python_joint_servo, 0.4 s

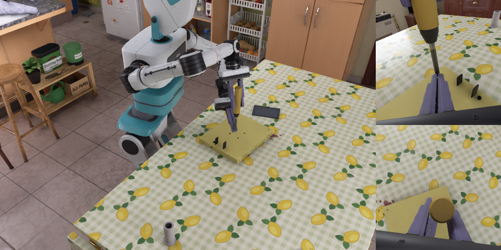R joints 117 7 -104 95 -82 94 -48, 457 -44 259, 27 -30 -92, -76 -66 -1, 31. L joints 48 44 -80 121 22 -33 38, 447 -28 106, 49 -72 -49, -83 -56 0, 1. Torso joints 345. Base. Camera 769 -1335 1153, -32 73 -61, 92 39 -2
right.servo_j([2.040, 0.118, -1.809, 1.653, -1.427, 1.646, -0.834])
right.gripper.move(0.031)
left.servo_j([0.835, 0.773, -1.397, 2.119, 0.386, -0.569, 0.656])
left.gripper.move(0.001)
torso.move(0.345)
base.move(0.000, 0.000, 0.000)

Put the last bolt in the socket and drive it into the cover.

right.servo_j([2.039, 0.216, -1.778, 1.807, -1.527, 1.557, -1.115])
right.gripper.move(0.000)
left.servo_j([0.832, 0.775, -1.395, 2.120, 0.382, -0.568, 0.658])
left.gripper.move(0.000)
